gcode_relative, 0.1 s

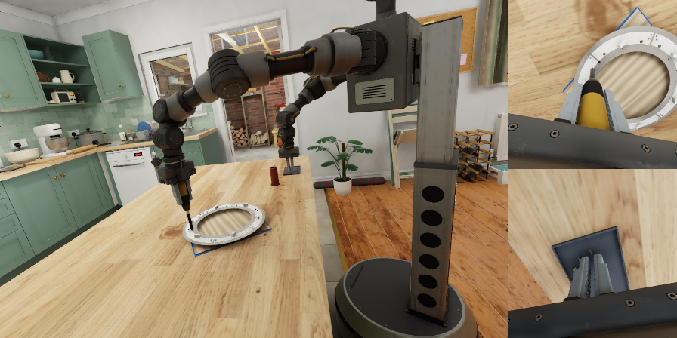R 553 -66 28, 2 -5 -100, 91 42 0, 7. L 517 653 153, 0 -1 -100, 0 -100 1, 30. Base. Camera -186 1061 440, 65 -71 -28, -76 -63 -15

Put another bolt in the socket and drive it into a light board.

T1 G91 G1 X0.0 Y0.0 Z0.0 A0.0 B0.0 C0.0 S8.7
T2 G91 G1 X0.0 Y0.0 Z0.0 A0.0 B0.0 C0.0 S1.3
